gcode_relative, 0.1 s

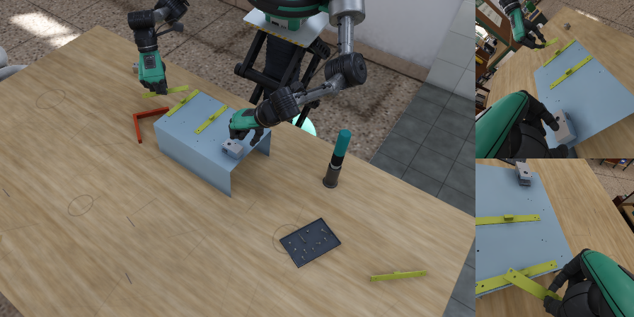R 536 -109 186, -23 -6 -97, 73 65 -22, 0, tips 16 37 124, 16 57 125, 6 44 67, -10 41 60, -21 40 54. L 572 240 210, 4 -1 -100, -3 100 -1, 11, tips 15 -28 124, 15 -65 125, 6 -43 74, -10 -40 66, -21 -39 59. Base. Camera 1151 644 1013, -50 -37 -78, -60 80 -1

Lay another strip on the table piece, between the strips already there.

T1 G91 G1 X-2.9 Y15.1 Z0.5 A1.2 B-1.4 C5.8 S0.0
T2 G91 G1 X0.0 Y0.0 Z0.0 A0.0 B0.0 C0.0 S11.2
